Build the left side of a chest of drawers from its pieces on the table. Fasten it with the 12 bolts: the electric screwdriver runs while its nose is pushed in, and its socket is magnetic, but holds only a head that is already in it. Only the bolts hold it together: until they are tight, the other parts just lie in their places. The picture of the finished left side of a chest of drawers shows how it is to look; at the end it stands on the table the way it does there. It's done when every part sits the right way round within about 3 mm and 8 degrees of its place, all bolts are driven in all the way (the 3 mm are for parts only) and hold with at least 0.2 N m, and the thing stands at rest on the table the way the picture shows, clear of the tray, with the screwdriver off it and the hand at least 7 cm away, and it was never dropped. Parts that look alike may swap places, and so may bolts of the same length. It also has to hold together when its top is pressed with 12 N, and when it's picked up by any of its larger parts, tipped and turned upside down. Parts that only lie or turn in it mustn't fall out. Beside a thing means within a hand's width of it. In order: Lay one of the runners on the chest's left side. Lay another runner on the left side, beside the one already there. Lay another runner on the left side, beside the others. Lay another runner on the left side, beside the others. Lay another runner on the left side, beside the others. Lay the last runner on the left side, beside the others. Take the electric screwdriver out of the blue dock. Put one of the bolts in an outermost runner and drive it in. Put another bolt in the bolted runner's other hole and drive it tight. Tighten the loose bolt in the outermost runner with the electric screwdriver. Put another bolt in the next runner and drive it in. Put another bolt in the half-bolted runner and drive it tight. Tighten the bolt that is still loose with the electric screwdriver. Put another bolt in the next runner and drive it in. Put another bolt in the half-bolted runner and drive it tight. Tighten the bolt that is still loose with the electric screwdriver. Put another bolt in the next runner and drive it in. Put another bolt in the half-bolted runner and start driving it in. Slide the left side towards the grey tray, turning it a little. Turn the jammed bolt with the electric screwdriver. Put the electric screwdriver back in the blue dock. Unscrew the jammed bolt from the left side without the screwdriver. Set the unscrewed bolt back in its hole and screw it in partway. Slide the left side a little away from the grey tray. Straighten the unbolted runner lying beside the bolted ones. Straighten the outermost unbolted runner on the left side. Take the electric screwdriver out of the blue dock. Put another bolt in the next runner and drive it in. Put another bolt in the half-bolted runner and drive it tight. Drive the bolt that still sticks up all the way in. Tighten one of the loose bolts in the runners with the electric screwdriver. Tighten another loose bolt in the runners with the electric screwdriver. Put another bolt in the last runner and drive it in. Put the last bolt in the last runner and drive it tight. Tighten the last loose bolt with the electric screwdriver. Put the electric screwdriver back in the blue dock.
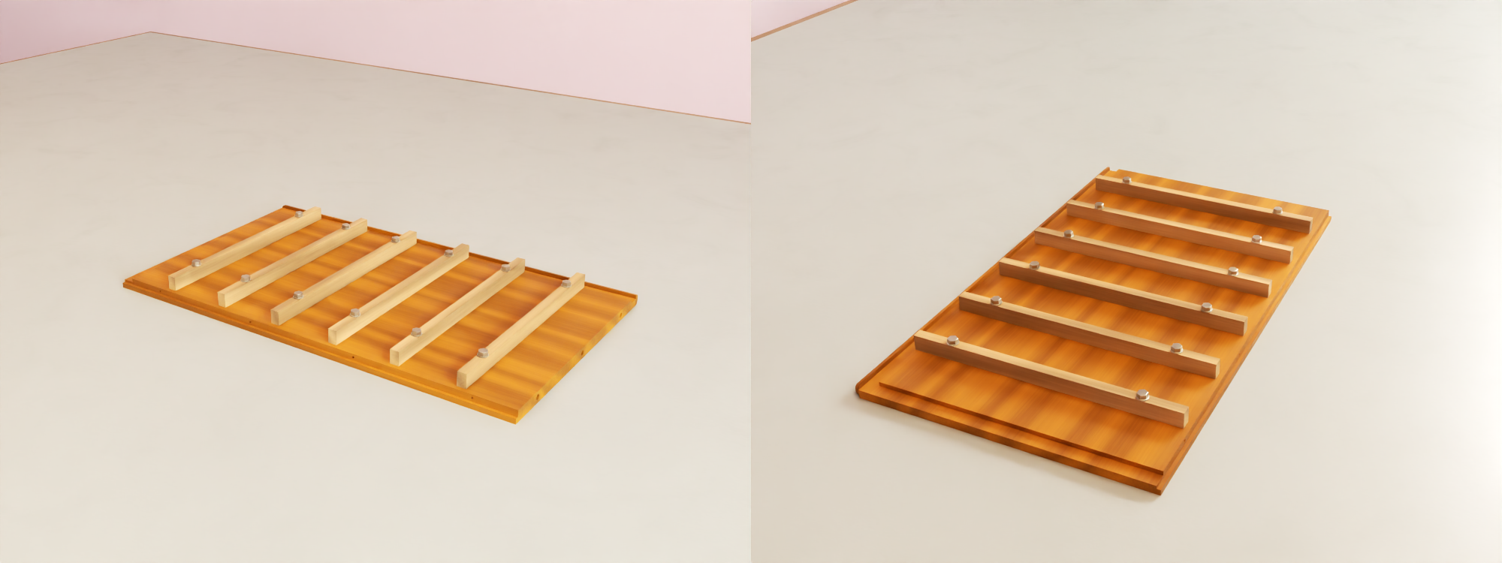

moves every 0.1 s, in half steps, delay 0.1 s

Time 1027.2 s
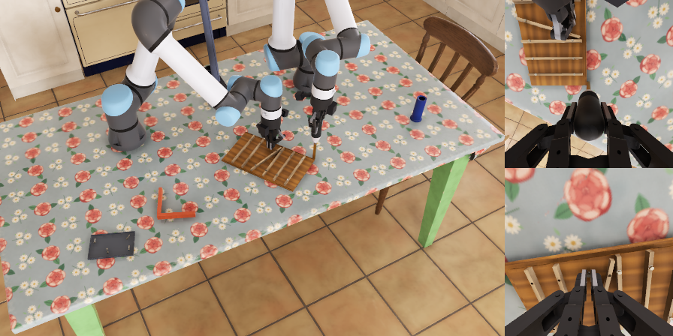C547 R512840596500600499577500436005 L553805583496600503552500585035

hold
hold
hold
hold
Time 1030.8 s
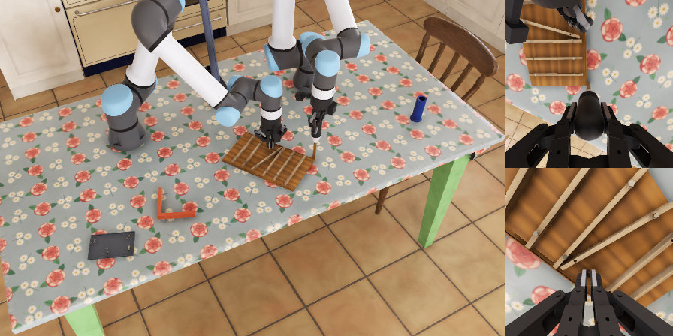C547 R512839596500600500405500470005 L553805583497600503552499585035

R500500500500418500500
R500500500500436500500
R499500502500466500500
hold
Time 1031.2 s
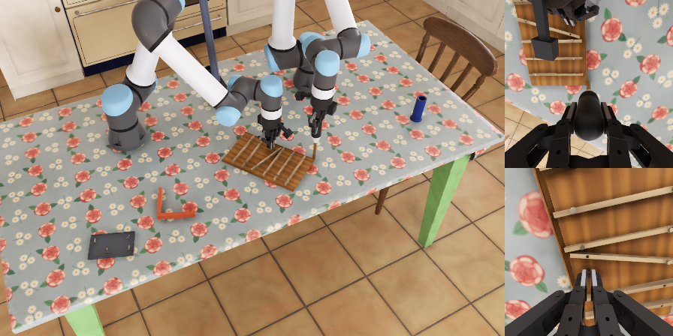C547 R512839596500600500435500424005 L553805583497600503552499585035

hold
hold
hold
R500500500500500500514
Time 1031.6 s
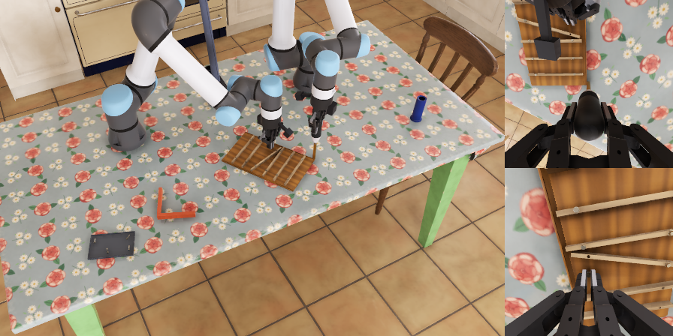C547 R512839596500600500436500423005 L553805583497600503552499585035

R500500500500500500506
hold
hold
hold
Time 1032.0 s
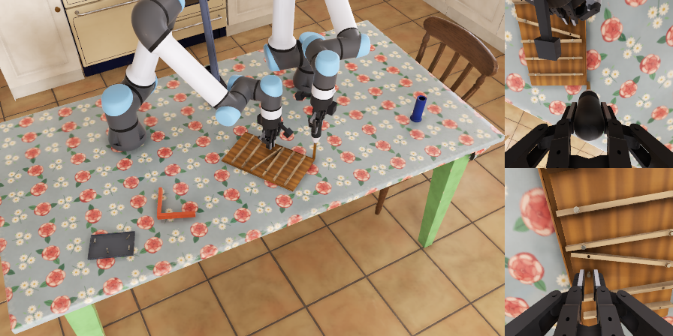C547 R512839596500600500436500423012 L553805583497600503552499585035

hold
hold
hold
hold
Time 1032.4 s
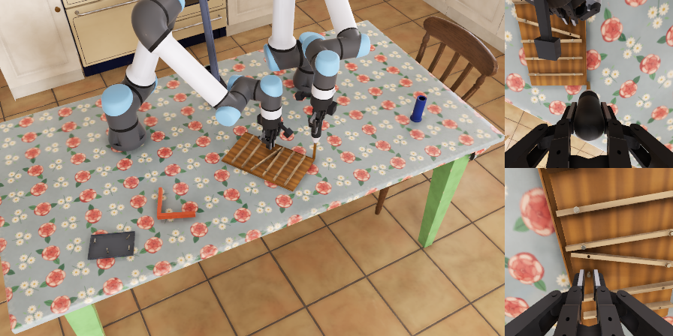C547 R512839596500600500436500423012 L553805583497600503552499585035

hold
hold
hold
hold
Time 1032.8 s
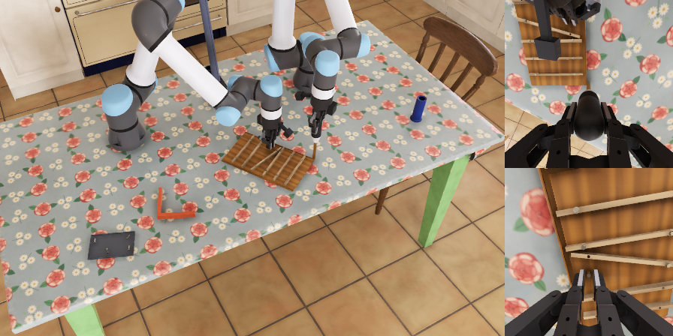C547 R512839596500600500436500423012 L553805583497600503552499585035

hold
hold
hold
hold
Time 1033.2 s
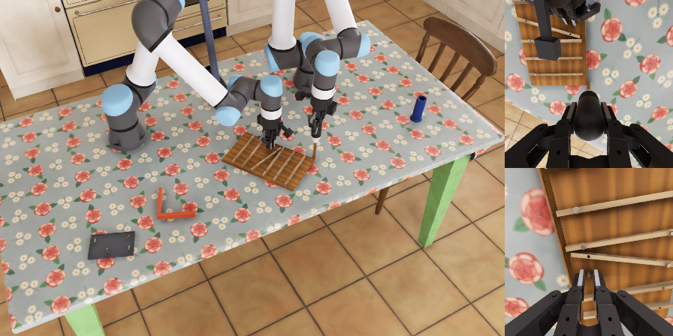C547 R512839596500600500436500423012 L553805583497600503552499585035

hold
hold
hold
hold
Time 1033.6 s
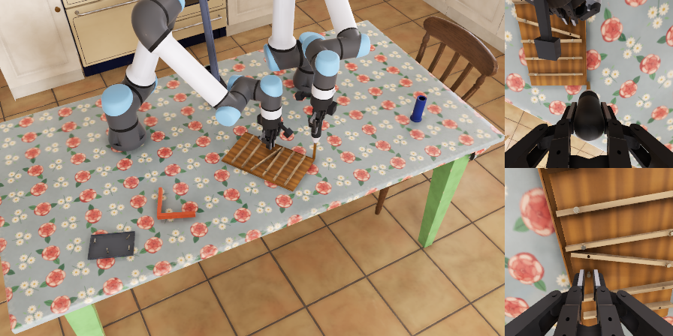C547 R512839596500600500436500423012 L553805583497600503552499585035

hold
hold
hold
hold
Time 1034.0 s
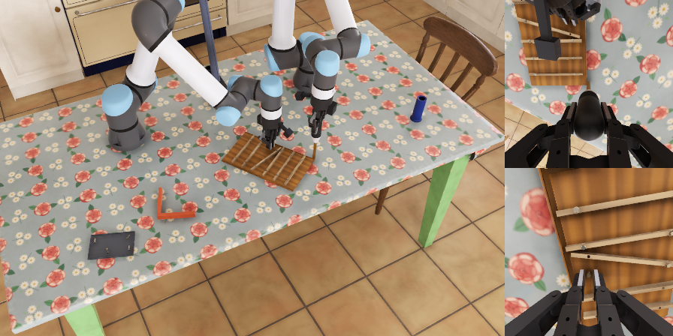C547 R512839596500600500436500423012 L553805583497600503552499585035

hold
hold
hold
hold
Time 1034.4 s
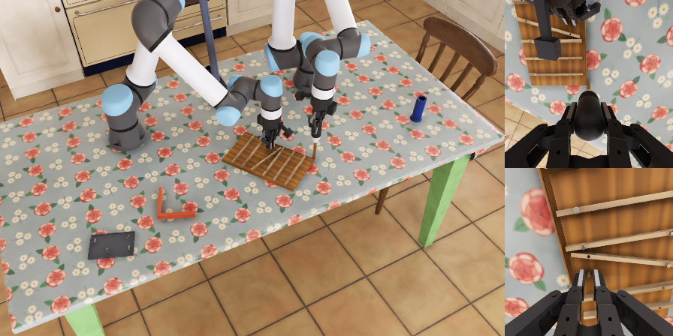C547 R512839596500600500436500423012 L553805583497600503552499585035

hold
hold
hold
hold
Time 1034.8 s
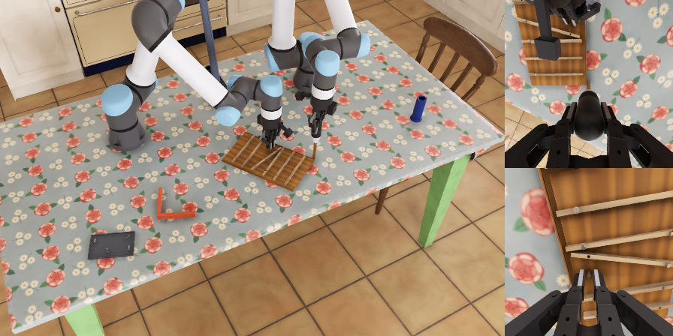C547 R512839596500600500436500423012 L553805583497600503552499585035

hold
hold
hold
hold
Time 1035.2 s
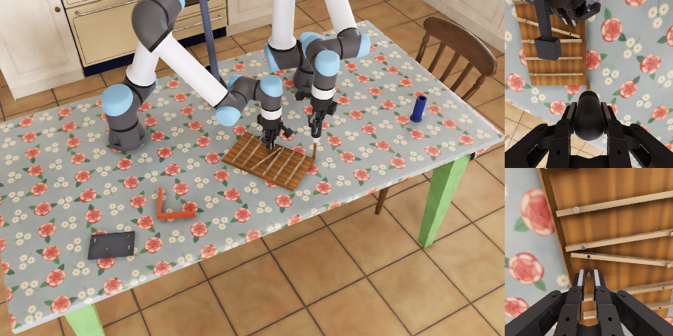C547 R512839596500600500436500423012 L553805583497600503552499585035

hold
hold
hold
hold
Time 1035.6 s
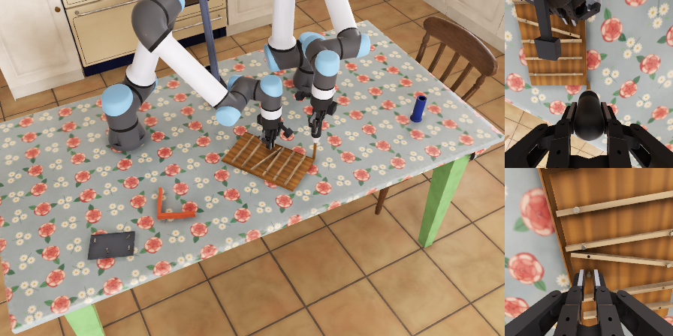C547 R512839596500600500436500423012 L553805583497600503552499585035

hold
hold
hold
hold
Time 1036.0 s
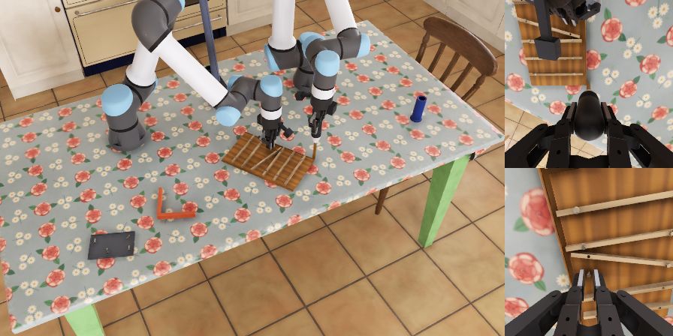C547 R512839596500600500436500423012 L553805583497600503552499585035

hold
hold
hold
hold
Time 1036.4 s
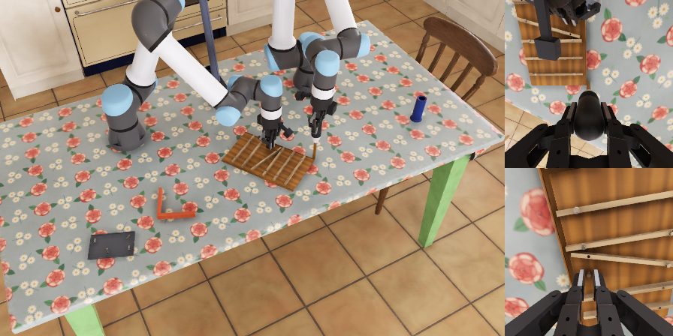C547 R512839596500600500436500423012 L553805583496600503552499585035

hold
hold
hold
hold
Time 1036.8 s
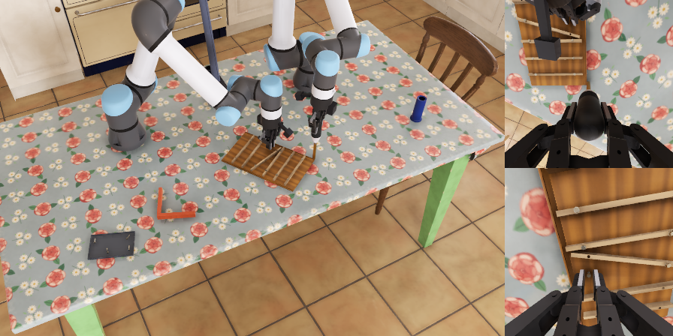C547 R512839596500600500436500423012 L553805583496600503552499585035

hold
hold
hold
hold
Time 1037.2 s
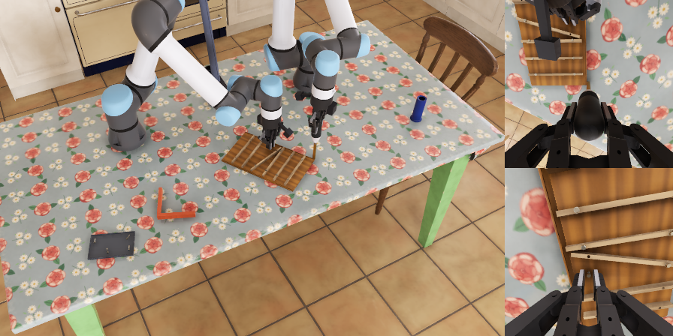C547 R512839596500600500436500423012 L553805583496600503552500585035

hold
hold
hold
hold
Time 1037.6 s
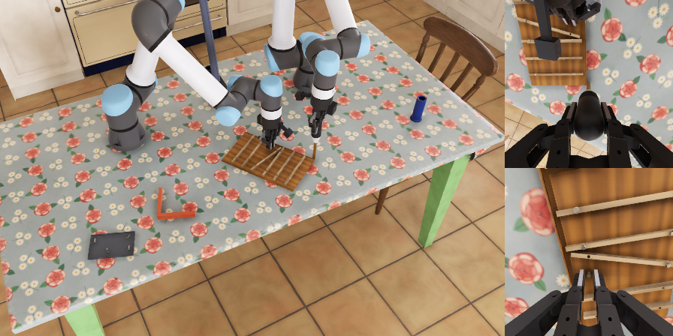C547 R512839596500600500436500423012 L553805583496600503552500585035

hold
hold
hold
hold
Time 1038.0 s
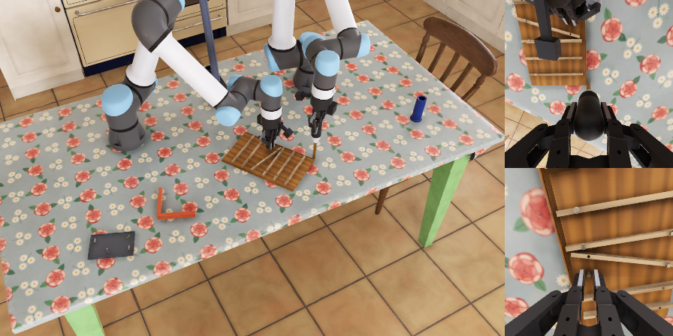C547 R512839596500600500436500423012 L553805583496600503552500585035

hold
hold
hold
hold
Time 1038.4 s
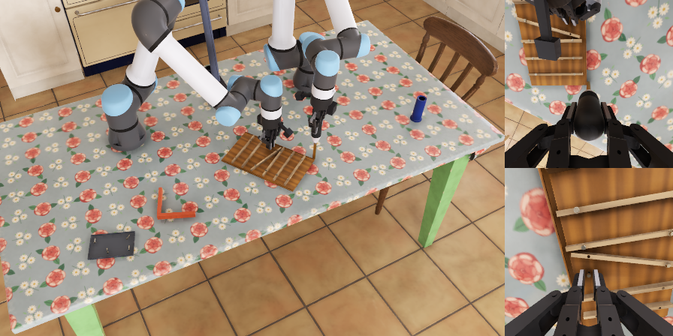C547 R512839596500600500436500423012 L553805583496600503552500585035

hold
hold
R500500500500518500500
R500500500500544500500
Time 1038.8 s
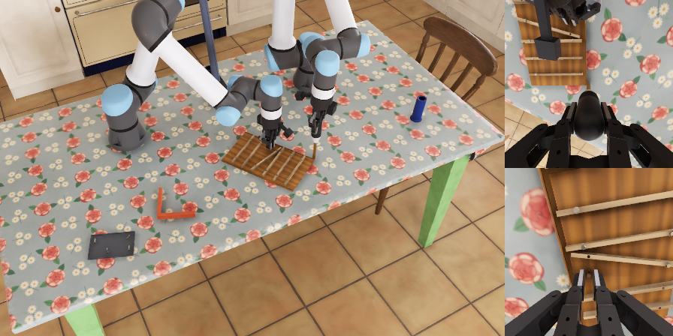C547 R512839596500600500434500425012 L553805583496600503552500585035

R500500500500568500500
R500500500500584500500
R500500500500590500500
R500500500500594500500
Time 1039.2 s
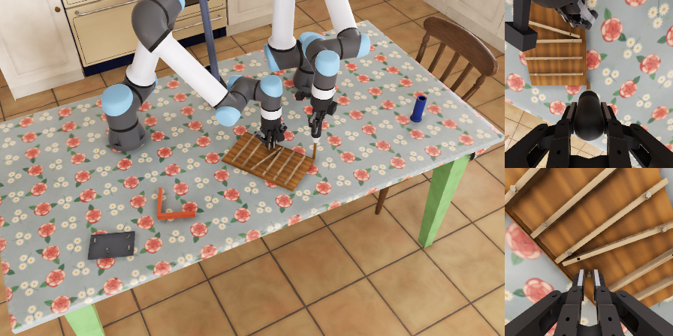C547 R512839596500600500405500470012 L553805583496600503552500585035

R500500500500594500500
R500500500500592500500
R500500500500584500500
R500500500500574500500
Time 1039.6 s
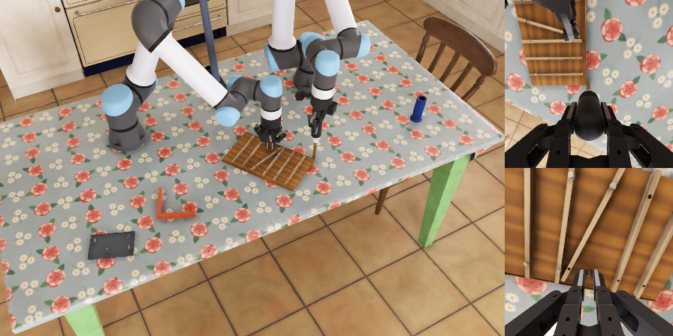C547 R512839596501600501408500539012 L553805583496600503552500585035

R500500500500550500500
R500500500500520500500
hold
R500500500500500500488
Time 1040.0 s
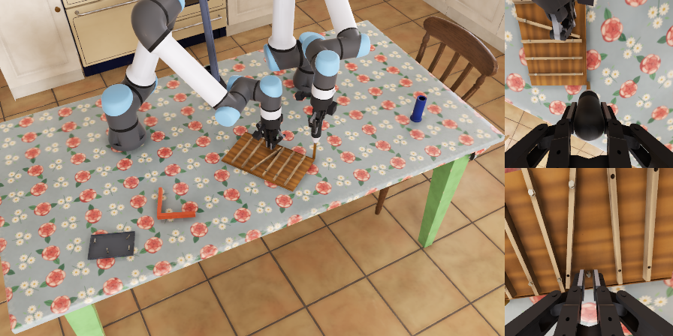C547 R512839596501600501424500564012 L553805583496600503552500585035

hold
hold
hold
hold
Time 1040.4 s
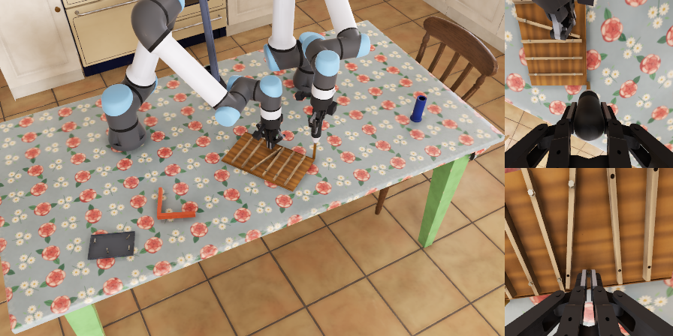C547 R512839596501600501424500565005 L553805583496600503552500585035

hold
hold
hold
hold
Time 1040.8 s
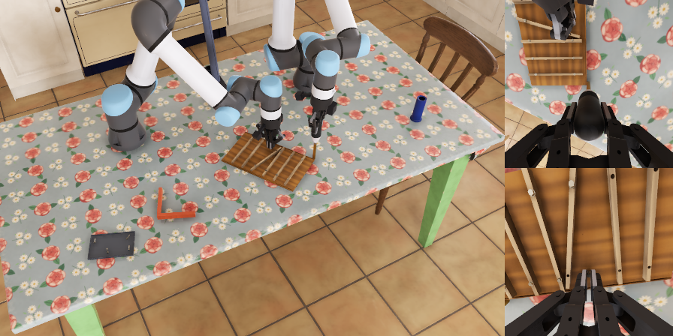C547 R512839596501600501424500564005 L553805583496600503552500585035

hold
hold
hold
hold
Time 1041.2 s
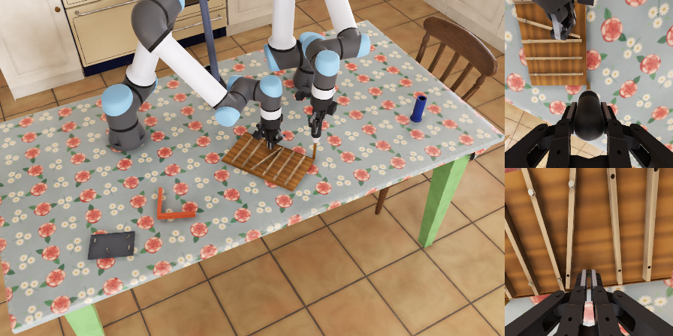C547 R512839596501600501423500564005 L553805583496600503552500585035

hold
hold
hold
hold
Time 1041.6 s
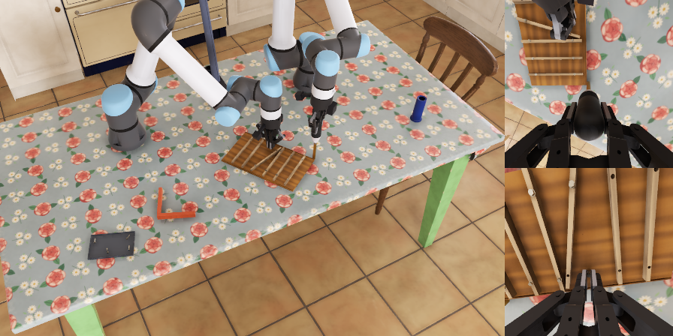C547 R512839596501600501423500564005 L553805583496600503552500585035

hold
hold
hold
hold
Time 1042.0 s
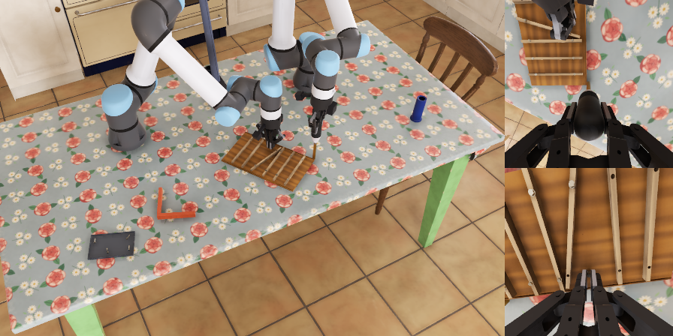C547 R512839596501600501423500564005 L553805583496600503552500585035

hold
hold
hold
hold
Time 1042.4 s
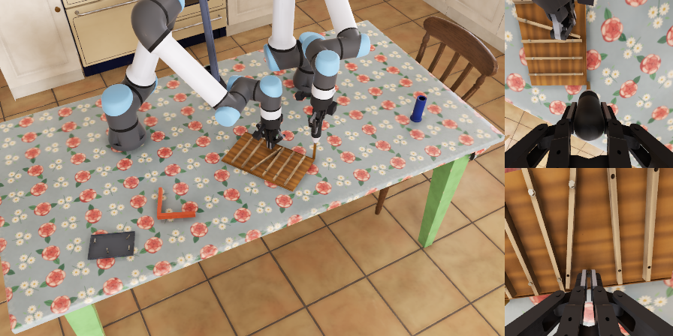C547 R512839596501600501423500564005 L553805583496600503552500585035

hold
hold
hold
hold
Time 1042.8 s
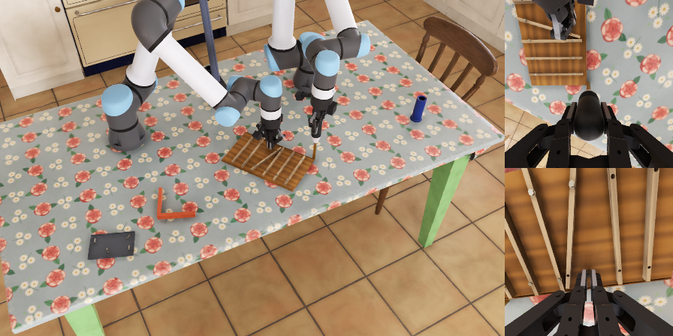C547 R512839596501600501423500564005 L553805583496600503552500585035

hold
hold
hold
hold
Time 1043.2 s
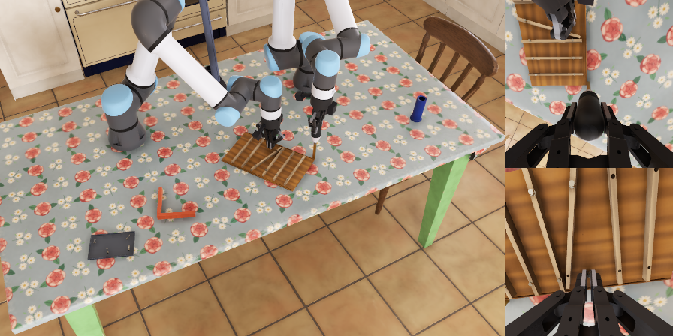C547 R512839596501600501423500564005 L553805583496600503552500585035

hold
hold
hold
hold
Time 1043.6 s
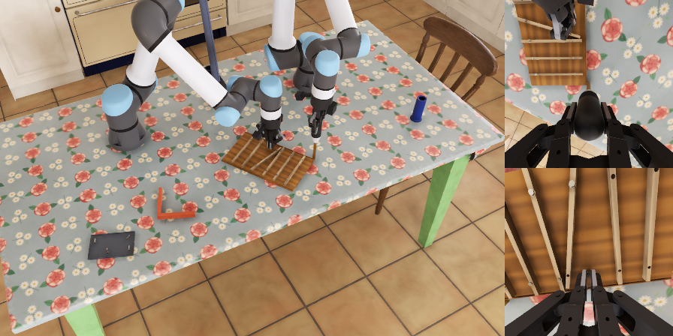C547 R512839596501600501423500564005 L553805583496600503552500585035

hold
hold
hold
hold
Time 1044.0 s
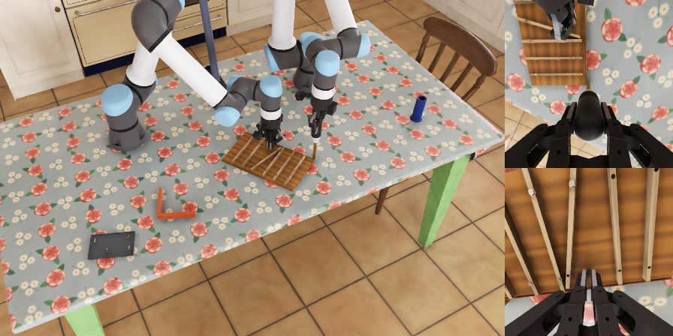C547 R512839596501600501423500564005 L553805583496600503552500585035

hold
hold
hold
hold
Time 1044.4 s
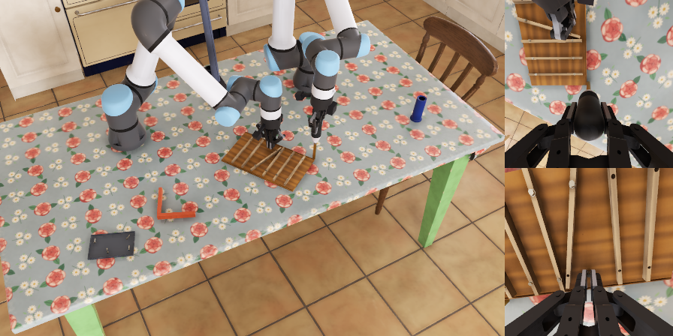C547 R512839596501600501423500564005 L553805583496600503552500585035

hold
R500500500500498500500
R500500500500496500500
R500500500500496500500
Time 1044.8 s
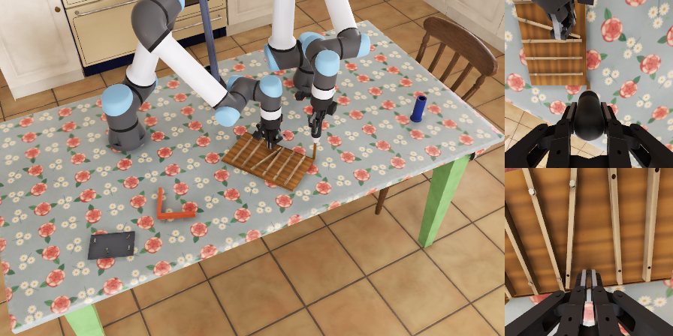C547 R512839596501600501423500564005 L553805583496600503552500585035

R500500500500496500500
R500500500500494500500
R500500500500494500500
R500500500500494500500
